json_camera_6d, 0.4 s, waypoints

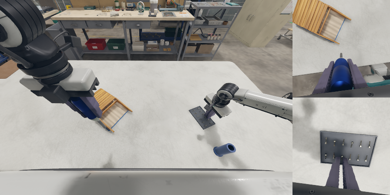R 402 118 637, 18 56 81, -32 -75 58, 9. L -184 53 331, 0 62 79, 100 1 -1, 37. Base. Head 0 52. Camera 597, 0 -62 -79
{"right": {"position": [0.402, 0.118, 0.637], "rotation": [-0.932, 0.361, -0.046, -0.318, -0.748, 0.582], "gripper": 0.009}, "left": {"position": [-0.184, 0.053, 0.331], "rotation": [0.015, -0.787, 0.617, 1.000, 0.010, -0.012], "gripper": 0.037}, "base": [0.000, 0.000, 0.000], "head": [0.001, 0.907]}

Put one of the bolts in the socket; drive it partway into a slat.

{"right": {"position": [0.402, 0.122, 0.643], "rotation": [-0.932, 0.361, -0.046, -0.319, -0.749, 0.581], "gripper": 0.009}, "left": {"position": [-0.184, 0.053, 0.330], "rotation": [0.015, -0.787, 0.616, 1.000, 0.010, -0.011], "gripper": 0.000}, "base": [0.000, 0.000, 0.000], "head": [0.003, 0.909]}
